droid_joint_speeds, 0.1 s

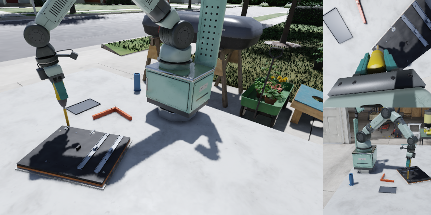R joints 21 44 -5 94 3 50 -13, 447 -243 183, -14 3 -99, 23 97 0, 39. Camera 778 489 527, -70 -53 -48, -61 79 3

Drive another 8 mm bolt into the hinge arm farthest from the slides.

[0.07, -0.36, -0.05, 0.47, -0.01, -0.12, -0.04, 0.68]
